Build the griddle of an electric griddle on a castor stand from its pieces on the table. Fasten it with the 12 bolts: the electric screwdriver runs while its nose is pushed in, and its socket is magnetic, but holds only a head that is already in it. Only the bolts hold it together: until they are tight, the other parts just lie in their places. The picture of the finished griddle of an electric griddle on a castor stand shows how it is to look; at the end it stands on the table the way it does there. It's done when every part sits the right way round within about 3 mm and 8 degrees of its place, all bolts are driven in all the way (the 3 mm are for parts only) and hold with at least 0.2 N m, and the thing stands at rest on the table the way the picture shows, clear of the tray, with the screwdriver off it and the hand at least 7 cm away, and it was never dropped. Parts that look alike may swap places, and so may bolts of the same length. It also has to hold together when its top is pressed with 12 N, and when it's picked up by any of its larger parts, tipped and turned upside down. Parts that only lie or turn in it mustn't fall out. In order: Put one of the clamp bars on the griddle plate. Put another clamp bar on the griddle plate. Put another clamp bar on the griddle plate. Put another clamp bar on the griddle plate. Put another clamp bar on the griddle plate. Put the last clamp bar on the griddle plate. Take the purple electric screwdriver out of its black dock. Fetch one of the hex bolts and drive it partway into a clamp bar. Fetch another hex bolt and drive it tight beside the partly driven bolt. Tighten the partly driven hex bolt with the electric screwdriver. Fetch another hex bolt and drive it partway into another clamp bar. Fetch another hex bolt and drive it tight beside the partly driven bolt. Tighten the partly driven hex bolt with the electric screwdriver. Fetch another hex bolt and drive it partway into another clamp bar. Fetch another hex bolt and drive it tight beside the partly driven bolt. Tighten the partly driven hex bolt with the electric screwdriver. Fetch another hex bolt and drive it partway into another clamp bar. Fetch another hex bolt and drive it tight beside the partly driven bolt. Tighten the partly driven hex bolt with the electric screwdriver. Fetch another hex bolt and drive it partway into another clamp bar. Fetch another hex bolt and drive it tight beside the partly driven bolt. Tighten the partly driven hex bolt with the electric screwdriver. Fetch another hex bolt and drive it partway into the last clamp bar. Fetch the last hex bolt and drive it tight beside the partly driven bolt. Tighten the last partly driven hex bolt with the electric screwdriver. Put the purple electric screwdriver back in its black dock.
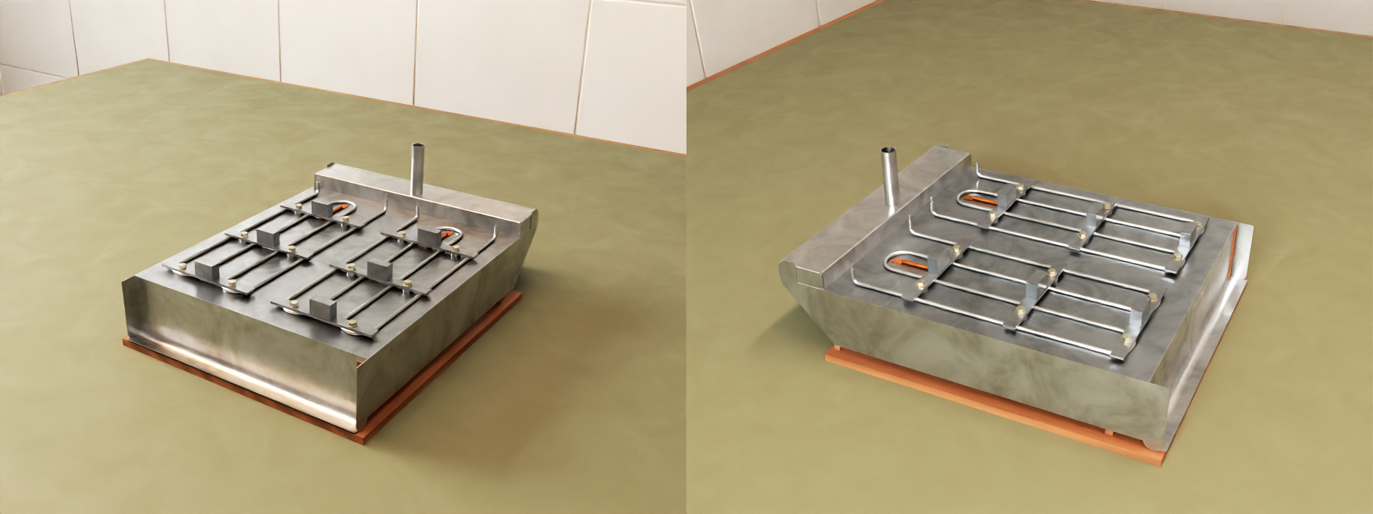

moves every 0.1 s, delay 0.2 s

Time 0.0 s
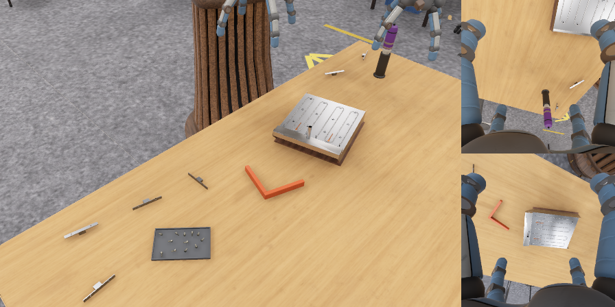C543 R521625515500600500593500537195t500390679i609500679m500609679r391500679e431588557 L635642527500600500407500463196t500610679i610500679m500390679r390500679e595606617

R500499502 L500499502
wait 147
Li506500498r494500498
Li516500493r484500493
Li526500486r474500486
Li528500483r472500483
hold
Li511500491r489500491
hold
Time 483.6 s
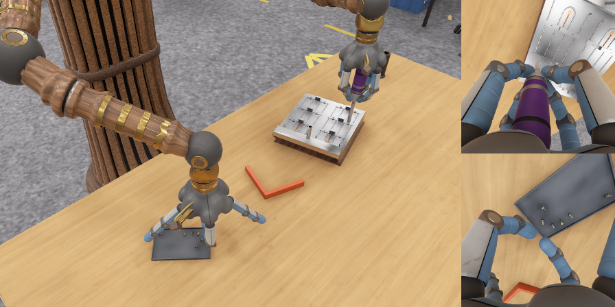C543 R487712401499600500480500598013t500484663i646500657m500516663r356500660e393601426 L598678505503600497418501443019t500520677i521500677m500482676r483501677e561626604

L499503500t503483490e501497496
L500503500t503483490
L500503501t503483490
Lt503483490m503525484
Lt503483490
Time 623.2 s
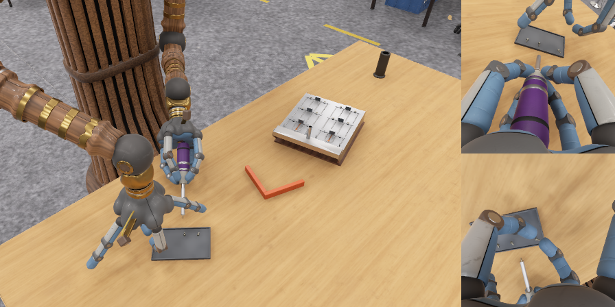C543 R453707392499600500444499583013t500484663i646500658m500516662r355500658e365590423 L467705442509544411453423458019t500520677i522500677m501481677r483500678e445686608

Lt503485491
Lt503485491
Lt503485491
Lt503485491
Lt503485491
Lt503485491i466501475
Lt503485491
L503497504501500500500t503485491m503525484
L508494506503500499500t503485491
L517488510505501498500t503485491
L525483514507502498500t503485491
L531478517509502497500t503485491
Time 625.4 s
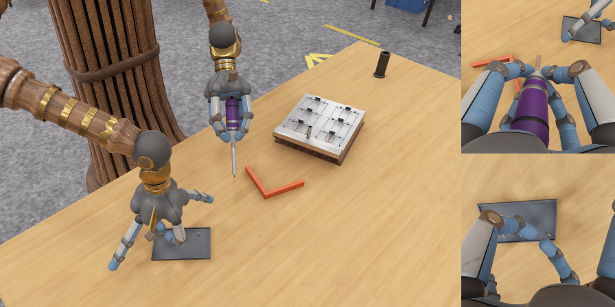C543 R462708397499600500430499571013t500484663i646500658m500516662r355500658e373591423 L504679460509572431440449438019t500520677i522500677m500481677r483500678e501678600

R524503516499487499500 L540476522513504498500t503485491e548469490
R524503515500487499500 L540478522514505498500t503485491i465500474
R523503514500488500500 L542480521514505498500t503485491m504525483e542467492
R518502512500490500500 L542482520513505498500t503485491i466500475
R511500508499493500500 L543484521513505498500t503485491e535468496
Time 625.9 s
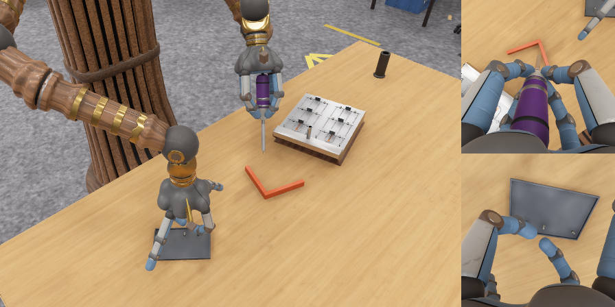C543 R476711404499600500414499551013t500484663i646500658m500516662r355500658e384594424 L526668471508586449433467434019t500520677i521501677m500481677r483500678e526664595

R505500505 L542485521513505499500t503485491
L542484521513505499500t503485491e530468497
R500499501500500499500 L539486520512505499500t503486491i466499475e532463501
L537490519512504499500t503486491e536457507
L537497520512504500500t503486491e537452511
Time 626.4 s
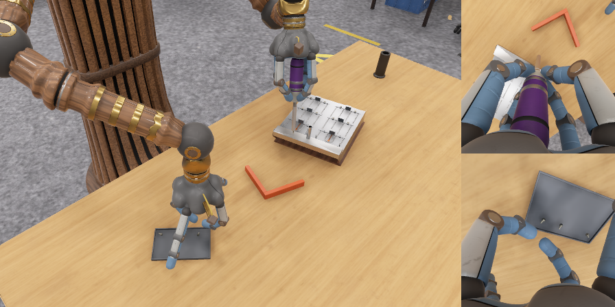C543 R482712408499600500409499542013t500484663i646500658m500516662r355500658e389595425 L549661482507595469426484435019t500520677i521501677m501481677r483500678e543648593

L538503520512505500500t503485491r519499488e535448514
L536511519510505500500t503485491e528451514
L532520516509504500500t503486491e520460510
L524523512507503501500t503486491e511476504
L515521508504502500500t503486491
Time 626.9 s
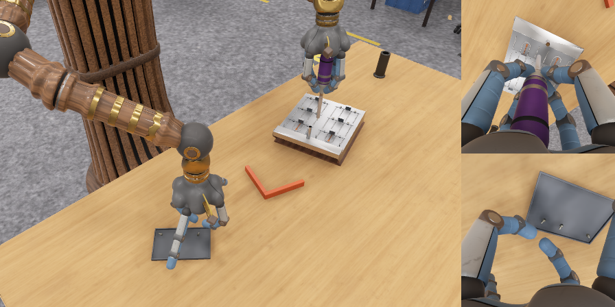C543 R482712408500600500409500542013t500484663i646500658m500516662r355500658e389595425 L569662493506599490420499440019t500520677i521501677m501481677r483500678e561623600

L507515503502501500500t503485491i466498475
L501509501t503485491
L498502500t503486491
L498499500t503486491
Lt503486492
